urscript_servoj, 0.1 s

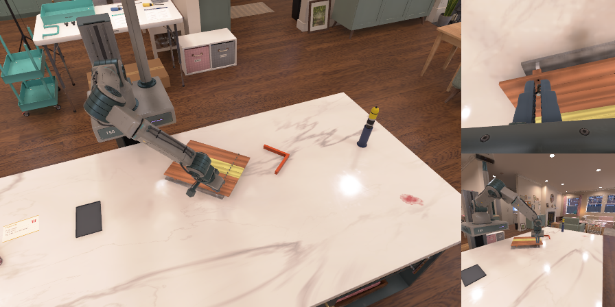R joints 9 71 46 89 -36 42 -80, 542 266 68, -20 30 -93, -83 -55 0, 6. Torso joints 600. Base. Camera 1300 31 1047, -66 26 -70, 38 92 -1
servoj([0.1590, 1.2359, 0.8090, 1.5570, -0.6343, 0.7401, -1.4005])
rq_move(241)
set_torso([0.600])
set_base([0.000, 0.000, 0.0000])

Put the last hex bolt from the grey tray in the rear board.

servoj([0.1568, 1.2417, 0.8059, 1.5535, -0.6362, 0.7371, -1.4016])
rq_move(255)
set_base([0.000, 0.000, -0.0003])
